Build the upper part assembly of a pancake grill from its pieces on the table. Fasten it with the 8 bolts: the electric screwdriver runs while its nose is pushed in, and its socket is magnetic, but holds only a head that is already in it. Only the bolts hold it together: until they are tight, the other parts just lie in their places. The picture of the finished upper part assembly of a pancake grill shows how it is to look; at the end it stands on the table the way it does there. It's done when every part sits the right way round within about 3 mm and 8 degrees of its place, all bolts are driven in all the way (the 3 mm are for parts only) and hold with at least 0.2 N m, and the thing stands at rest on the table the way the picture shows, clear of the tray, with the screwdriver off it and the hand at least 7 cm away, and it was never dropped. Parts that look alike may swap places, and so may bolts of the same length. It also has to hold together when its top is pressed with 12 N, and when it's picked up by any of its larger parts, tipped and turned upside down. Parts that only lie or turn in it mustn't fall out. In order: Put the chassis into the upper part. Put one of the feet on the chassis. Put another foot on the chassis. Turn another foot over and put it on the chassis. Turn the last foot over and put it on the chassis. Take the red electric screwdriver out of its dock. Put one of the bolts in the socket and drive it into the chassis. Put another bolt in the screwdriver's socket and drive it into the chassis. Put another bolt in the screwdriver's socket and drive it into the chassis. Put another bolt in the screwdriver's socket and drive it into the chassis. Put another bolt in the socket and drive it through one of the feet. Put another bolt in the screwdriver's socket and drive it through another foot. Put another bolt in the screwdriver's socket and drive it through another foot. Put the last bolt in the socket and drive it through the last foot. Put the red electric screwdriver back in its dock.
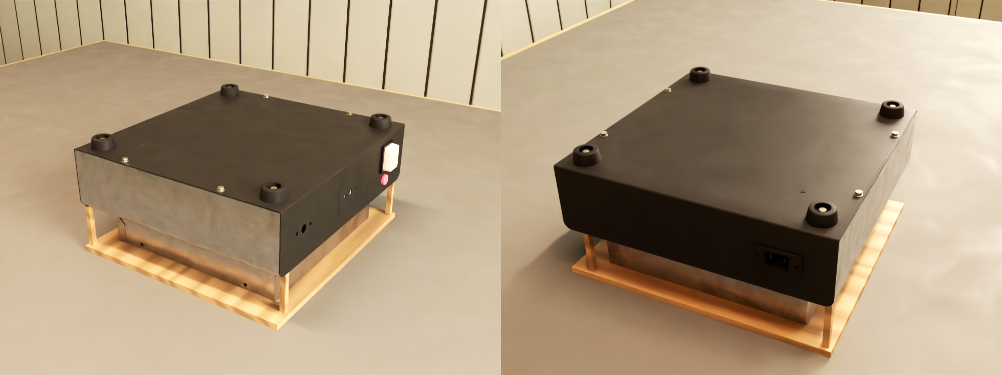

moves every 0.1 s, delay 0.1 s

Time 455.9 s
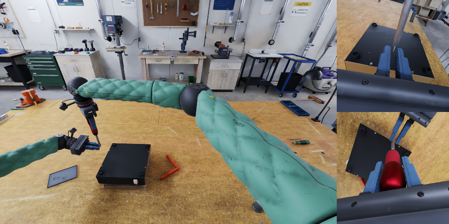C533 R407620397500600500434499575034e531561360 L406658397598517500500499400011e328602280

R502489500 L463505492486496515500
R504489504500501500500 L459510489483494519500e493479499
R507491511500503500500 L459515487481492522500
R510496516500504500500 L460516487479489524500
R513501521500505500500 L459519486478486526500
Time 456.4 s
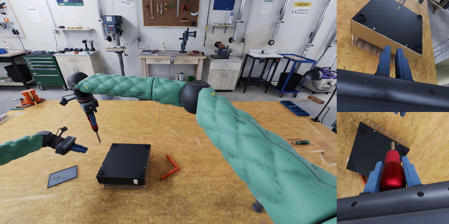C533 R409616399500600501436500577034e531559361 L386663393590544501513475404011e322591274

R513504523500505500500 L457520484479484527500
R512505522500504500500 L456521482481482526500
R512507521500504500500 L454521481483481526500
R512510520501505500500 L454522481485479527500
R511513518501505500500 L458521483487477527500
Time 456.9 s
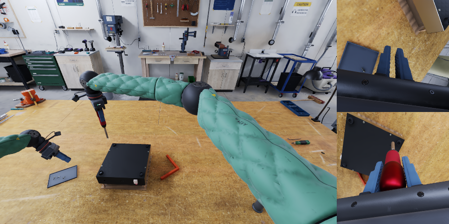C533 R414619412500600500443500582034e532561361 L362675384559581500557458429011e318580267

R510516515500504500500 L462521484489476526500
R507518510500504500500 L465522486492477525500
R504518505 L469526488495478524500e503503509
R502515501500502500500 L472534489497479522500
R502510499 L480534491498483517500
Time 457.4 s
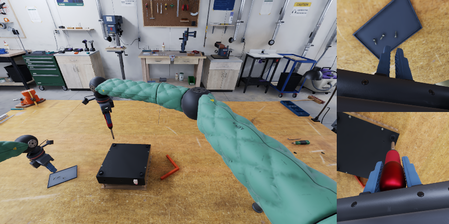C533 R418629419500600500449500586034e532566361 L341688377517599500593484468011e316577263

R502508498 L491529494499489511500
R502505498 L499518498500495505500
L501508499500499502500
hold
hold
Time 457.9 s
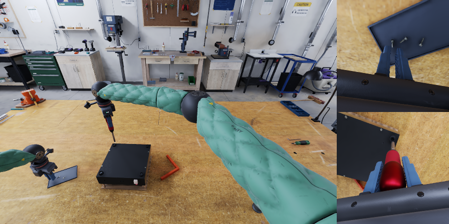C533 R418635419500600500450500586034e532569361 L335701375500600500599500485011e318580266

hold
hold
hold
hold
hold
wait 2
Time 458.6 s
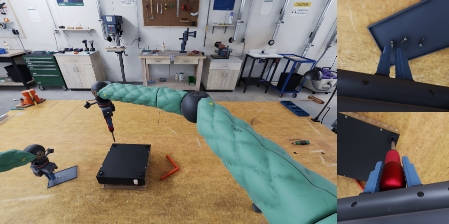C533 R418634419500600500450500586034e532569361 L335701375499600500599501485011e318580266

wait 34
R499499498
R496501497
R496503496
R498503497
R501502498
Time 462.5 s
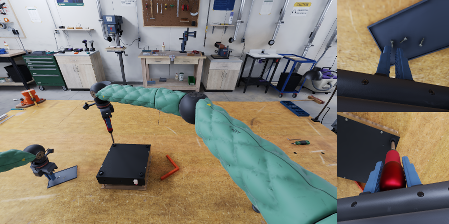C533 R417636419500600500450500586034e530569360 L335701375500600500599500485011e318580266

hold
hold
R501497499
hold
hold
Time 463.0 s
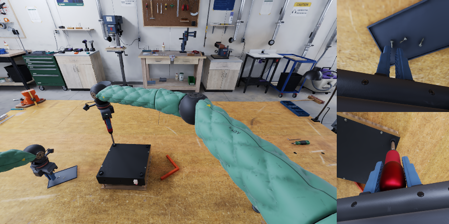C533 R417637419500600500450500586034e530570360 L335701375499600500599501485011e318580266

hold
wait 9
R502499499
R502500499
R501502499
R501502498
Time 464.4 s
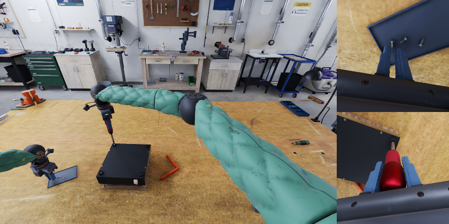C533 R417638419500600500450500586034e530570360 L335701375499600500599501485011e318580266

R502497498
hold
R501498499
hold
hold
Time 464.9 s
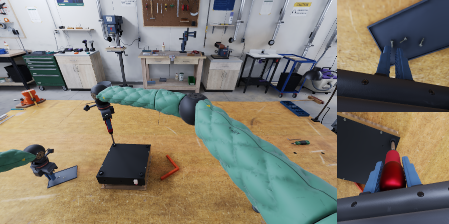C533 R417638419501600500450500586034e530571360 L335701375499600500599501485011e318580266

hold
hold
hold
hold
hold
hold
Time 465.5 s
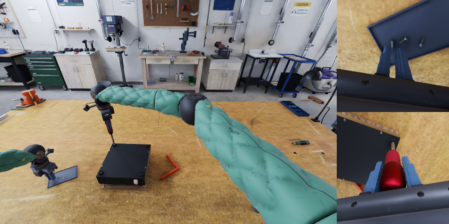C533 R417638419500600500450500586034e530571360 L335701375499600500599501485011e318580266

hold
R501498498
hold
R501498498
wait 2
R501498499
hold
R502498499
hold
R502497498
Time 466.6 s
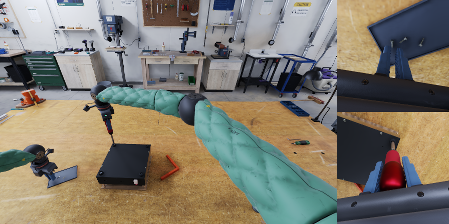C533 R417639419500600500450500586034e530571360 L335701375499600500599500485011e318580266

R502497497
hold
R501498498
hold
hold
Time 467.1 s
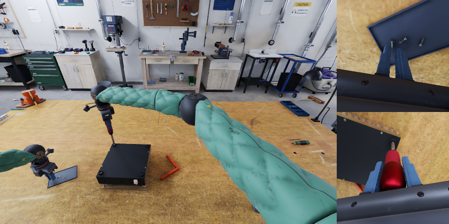C533 R417639418500600500450500586034e530571360 L335701375499600500599501485011e318580266

hold
hold
Re484500495
hold
R501497499
R501499499
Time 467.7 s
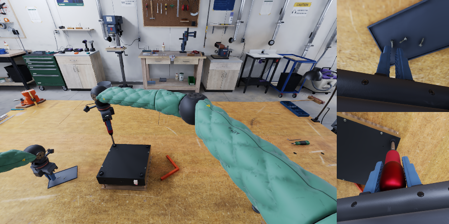C533 R417640418500600500450500586034e530570360 L335702375499600500599501485011e318581266

R501499500
R502501499
R502502499
R501502498
R502497498
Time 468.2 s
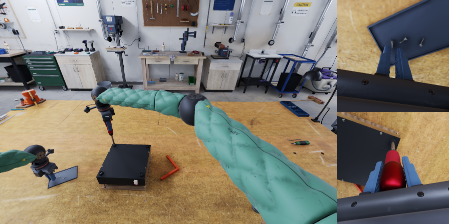C533 R417641419500600500450500586034e530571360 L335702375499600500599501485011e318581266

hold
hold
hold
hold
hold
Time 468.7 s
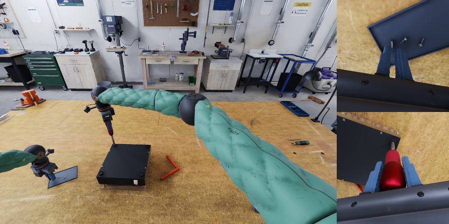C533 R417641419501600500450500586034e530571360 L335702375499600500599500485011e318581266

hold
R501498499
R500498499
R500498500
R500499500
R500498499
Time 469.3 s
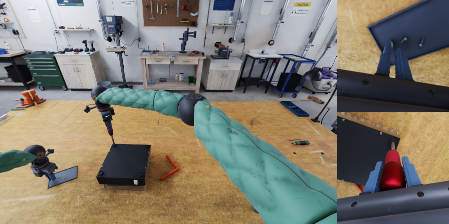C533 R417641419501600499450501586034e529571360 L335702375499600500599501485011e318581266

R500498497
R501499496
hold
R503499498
R503499500
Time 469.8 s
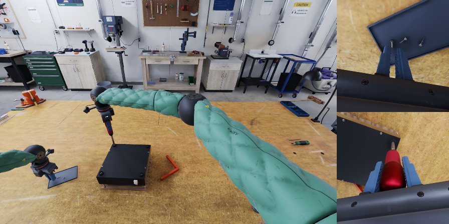C533 R416641419501600501450500586034e529571360 L335702375499600500599501485011e318581266

R502499501
hold
R500499498
R500500498
R501501498
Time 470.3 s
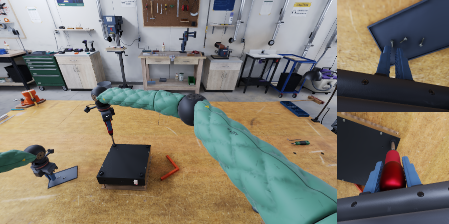C533 R416641419501600500450501586034e529571360 L335702375499600500599501485011e318581267

R501502498
R501503499
R501503499
hold
R501502498
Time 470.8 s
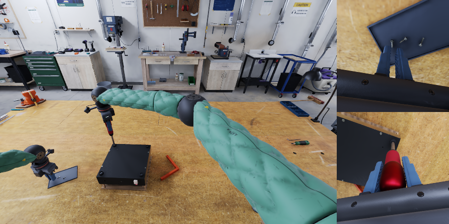C533 R416642419501600499450501586034e529572360 L335702375499600500599501485011e318581267

hold
hold
hold
R501502498
hold
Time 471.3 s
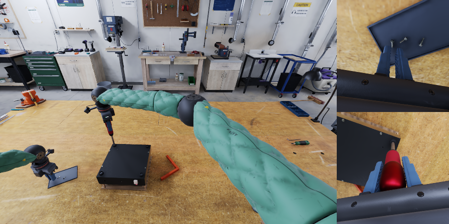C533 R416642419501600500450501586034e529572360 L335702375499600500599501485011e318581267

hold
hold
hold
R501502498
hold
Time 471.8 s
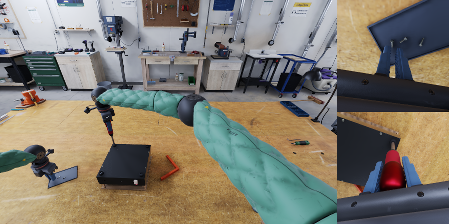C533 R416642419501600500450501586034e529572360 L335702375499600500599501485011e318581267

R501502499
hold
hold
R501502498
hold
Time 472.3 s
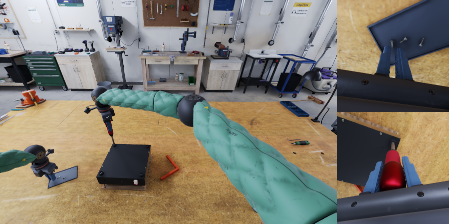C533 R416642419501600499450501586034e529572360 L335702375499600500599501485011e318581267

hold
R501502499
hold
R501502498
R501502498
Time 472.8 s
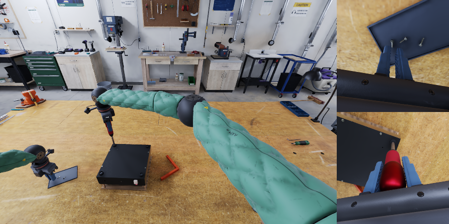C533 R416642419501600499450501586034e529572360 L335702375499600500599501485011e318581267

hold
hold
hold
R501502498
hold
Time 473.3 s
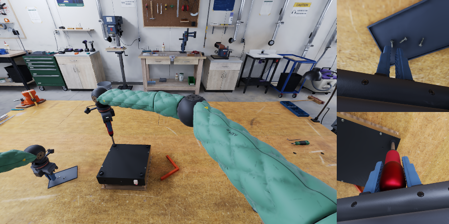C533 R416642419501600500450501586034e529572360 L335702375499600500599501485011e318581267

hold
hold
R501502498
hold
R501502499
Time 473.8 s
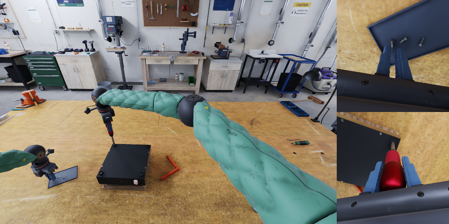C533 R416643419501600500450501586034e529572360 L335702375499600500599501485011e318581267

R501502499
hold
R501502498
hold
R501503498
